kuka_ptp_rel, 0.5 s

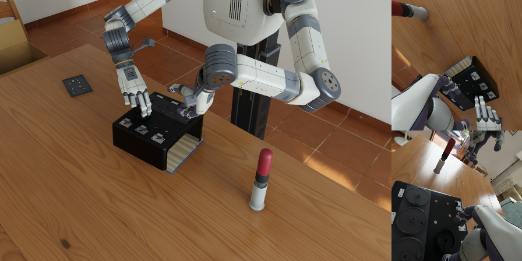R joints 58 29 -59 95 73 -69 -15, 547 -19 936, -1 2 -100, 34 94 1, 67, tips 15 6 125, 24 88 125, 6 88 125, -10 40 66, -21 39 60. L joints 60 42 -39 89 98 -102 144, 558 168 1063, 5 -93 -35, 26 -33 91, 51, tips 15 -14 124, 24 -80 125, 6 -80 125, -10 -40 66, -21 -39 59. Torso joints 708. Base. Camera 1076 710 1611, -55 -50 -66, -67 74 0

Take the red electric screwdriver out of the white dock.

R: PTP_REL {A1 2.52, A2 -0.09, A3 1.27, A4 0.94, A5 1.57, A6 -2.79, A7 1.55}
R: GRIP(67.5)
L: PTP_REL {A1 0.03, A2 -0.05, A3 -0.03, A4 -0.07, A5 -0.03, A6 -0.01, A7 -0.01}
L: GRIP(51.6)
